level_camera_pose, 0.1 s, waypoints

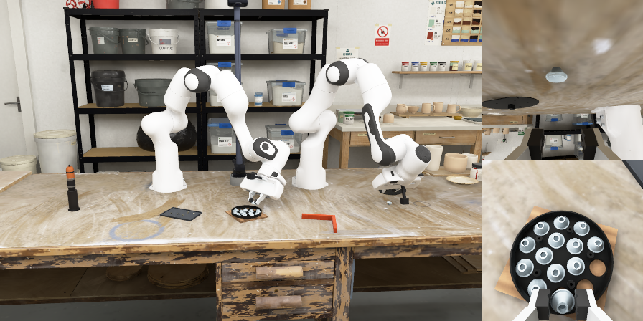R 54 567 1610, -47 73 -49, -72 0 69, 22. L 652 546 1689, -15 73 66, -98 -2 -20, 34. Camera 618, 0 24 97, 100 0 0
R514642652453573451428500569022 L663637672485573566402498480034

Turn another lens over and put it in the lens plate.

R514643652453573451428500569017 L665644672486573566402499480034
